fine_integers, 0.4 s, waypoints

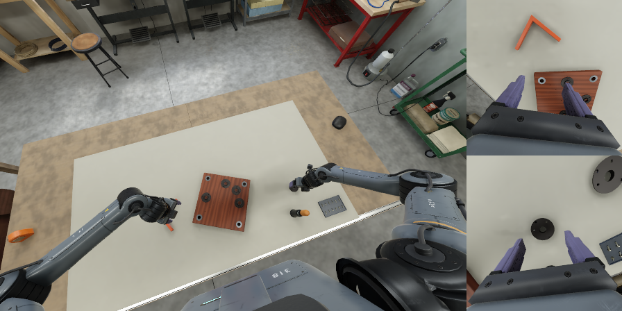R 255 -445 72, 0 0 -100, -41 -91 -1, 80. L 320 249 230, 0 0 -100, 77 -64 0, 76. Base. Camera 213 -17 1023, 35 -11 -93, -30 -95 0
25483,-44531,7240,-30671,6537,-49,7954,31972,24945,22981,28441,13337,-13,7562,0,0,0

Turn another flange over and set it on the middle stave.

25912,-44274,1737,-30666,6536,-38,7954,31999,24969,22958,28442,13337,-10,7562,0,-1,0
